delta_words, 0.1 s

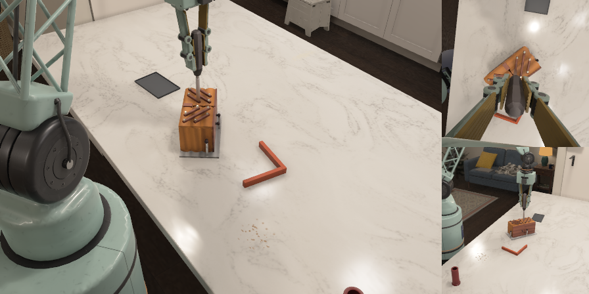R -68 572 1042, 3 100 -1, 74 -1 67, 28. Base. Camera 822, 0 65 76, 100 0 0

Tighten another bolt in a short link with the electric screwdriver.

R left 1 down 2 away 1 tipaway 0 close 28 B500500500
